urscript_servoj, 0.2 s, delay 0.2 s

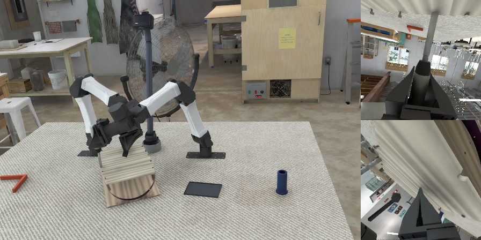R joints 69 -11 125 27 121 -29, 273 -41 128, 66 31 -68, -74 16 -65, 0. L joints 41 20 89 2 50 -13, 403 -133 219, 12 -96 -27, 99 13 -1, 29. Camera 1657 535 852, -91 -20 -37, -18 98 -8
servoj([1.2019, -0.1858, 2.1853, 0.4788, 2.1032, -0.5134]) # right
rq_move(255) # right
servoj([0.7149, 0.3433, 1.5491, 0.0343, 0.8736, -0.2280]) # left
rq_move(155) # left

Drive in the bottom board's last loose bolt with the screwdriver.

rq_move(189) # left
